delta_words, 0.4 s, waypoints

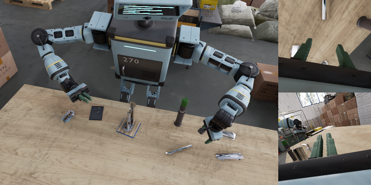R -205 785 781, 69 -18 -70, -69 13 -72, 10. L 421 888 662, -4 97 25, -19 -26 95, 62. Base. Camera 1007, 5 67 74, 100 -8 0

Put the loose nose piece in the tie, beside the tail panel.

R right 0 L right 105 down 25 near 41 tipaway 3 cw 5 tipleft 1 close 7
